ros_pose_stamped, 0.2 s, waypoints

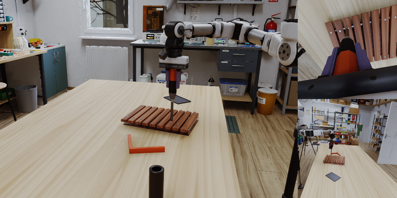R 673 -88 212, 0 0 -100, 97 -24 0, 31. Base. Camera 604 1042 494, 14 -95 -29, -99 -15 1
pose: {position: {x: 0.6734, y: -0.0883, z: 0.2123}, orientation: {x: -0.787, y: -0.618, z: 0.000, w: 0.002}}
gripper: {position: 0.0308}
base: {forward: 0.0000, left: 0.0000, turn_left: 0.000}

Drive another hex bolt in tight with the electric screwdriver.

pose: {position: {x: 0.6554, y: -0.0877, z: 0.2252}, orientation: {x: -0.787, y: -0.617, z: 0.000, w: 0.002}}
gripper: {position: 0.0000}
